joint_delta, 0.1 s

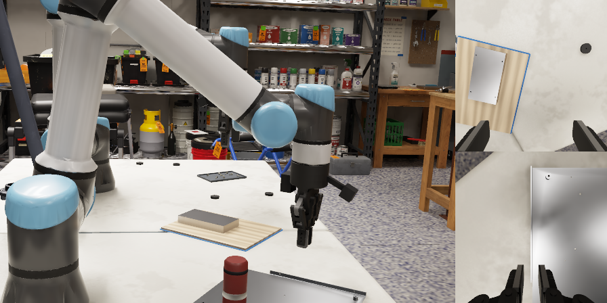R joints -4 10 118 127 90 31, 549 -319 103, -1 0 -100, -57 -82 1, 16. L joints 21 1 109 110 90 -5, 457 128 213, 0 1 -100, 43 90 1, 85. Camera 232 -1391 485, 14 97 -19, 99 -13 4

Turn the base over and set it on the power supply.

R500506507516501499500 L547525524551493497500
